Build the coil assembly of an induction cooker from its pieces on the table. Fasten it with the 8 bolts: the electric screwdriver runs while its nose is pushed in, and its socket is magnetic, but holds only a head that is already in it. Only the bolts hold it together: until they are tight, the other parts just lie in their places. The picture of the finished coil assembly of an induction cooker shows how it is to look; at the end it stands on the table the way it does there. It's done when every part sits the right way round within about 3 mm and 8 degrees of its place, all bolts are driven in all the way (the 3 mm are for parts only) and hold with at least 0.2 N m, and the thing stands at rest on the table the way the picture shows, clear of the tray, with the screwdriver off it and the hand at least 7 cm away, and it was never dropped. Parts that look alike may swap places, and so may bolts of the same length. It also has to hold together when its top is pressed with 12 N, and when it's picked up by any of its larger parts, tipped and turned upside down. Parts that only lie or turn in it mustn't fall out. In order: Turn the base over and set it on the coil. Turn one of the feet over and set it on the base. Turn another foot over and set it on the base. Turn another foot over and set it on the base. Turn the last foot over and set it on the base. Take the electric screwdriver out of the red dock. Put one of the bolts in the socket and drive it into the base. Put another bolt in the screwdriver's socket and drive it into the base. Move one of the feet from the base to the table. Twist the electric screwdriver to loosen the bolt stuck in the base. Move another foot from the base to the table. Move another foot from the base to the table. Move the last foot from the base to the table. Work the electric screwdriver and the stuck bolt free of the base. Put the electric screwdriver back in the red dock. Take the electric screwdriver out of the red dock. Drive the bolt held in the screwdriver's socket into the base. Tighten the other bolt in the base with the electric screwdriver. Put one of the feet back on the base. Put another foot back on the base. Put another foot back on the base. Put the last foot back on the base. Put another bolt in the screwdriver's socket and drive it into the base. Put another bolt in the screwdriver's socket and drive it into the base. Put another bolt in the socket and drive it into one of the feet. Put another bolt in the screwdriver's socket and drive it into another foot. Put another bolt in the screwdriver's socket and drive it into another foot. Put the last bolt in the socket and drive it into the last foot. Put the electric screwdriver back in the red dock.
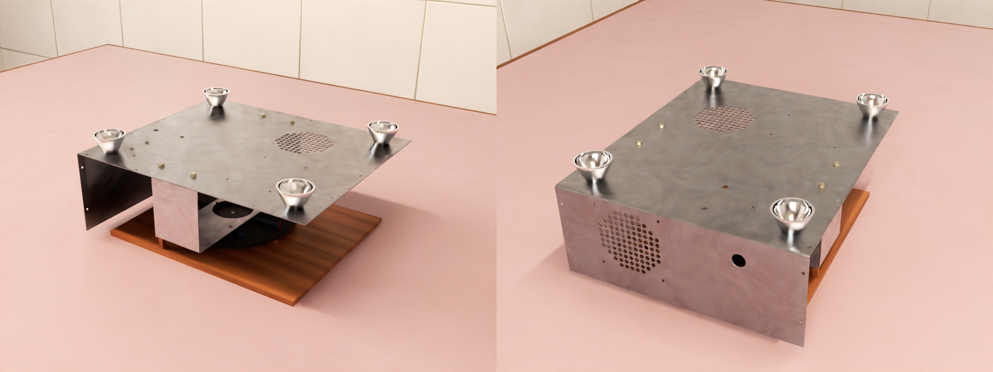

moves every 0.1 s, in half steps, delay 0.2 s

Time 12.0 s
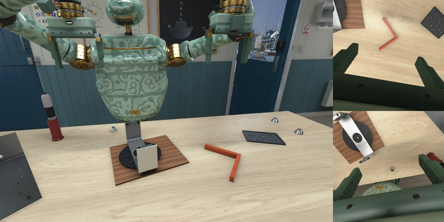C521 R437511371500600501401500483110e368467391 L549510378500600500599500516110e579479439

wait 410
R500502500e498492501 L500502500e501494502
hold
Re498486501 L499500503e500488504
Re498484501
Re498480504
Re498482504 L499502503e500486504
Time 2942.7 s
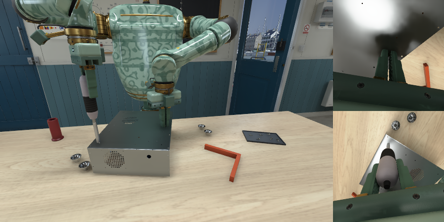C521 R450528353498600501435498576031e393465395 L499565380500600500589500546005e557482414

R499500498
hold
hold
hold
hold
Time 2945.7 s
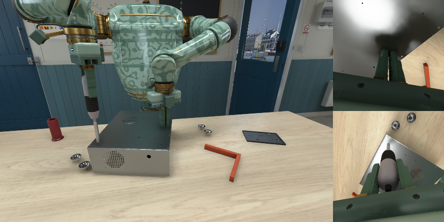C521 R450528353498600501435498576031e393465395 L499565380500600500589500546005e557482414

hold
hold
hold
hold
hold
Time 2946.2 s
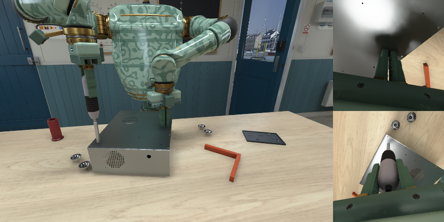C521 R450528353499600501436498576031e393465395 L499565380500600500589500546005e557482414

hold
hold
hold
hold
hold
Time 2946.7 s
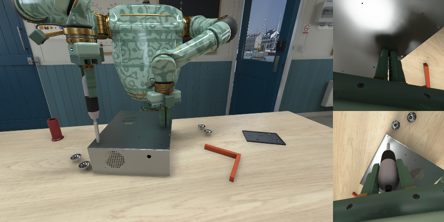C521 R450528353499600501436498576031e393465395 L499565380500600500589500546005e557482414

hold
hold
hold
hold
hold
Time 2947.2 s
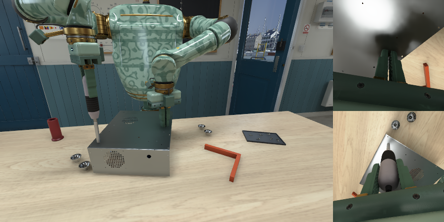C521 R450528353499600501436498576031e393465395 L499565380500600500589500546005e557482414

hold
hold
hold
hold
hold
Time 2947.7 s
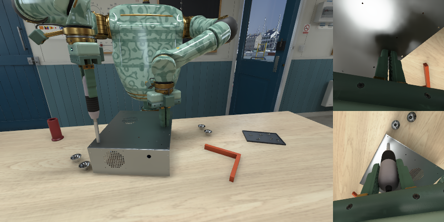C521 R450528353498600501436498576031e393465395 L499565380500600500589500546005e557482414

hold
hold
hold
hold
hold
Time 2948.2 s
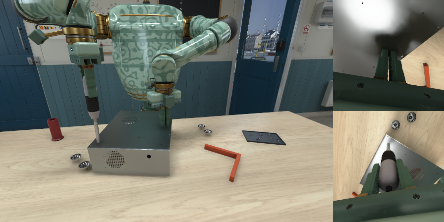C521 R450528353499600501436498576031e393465395 L499565380500600500589500546005e557482414

hold
hold
hold
hold
hold
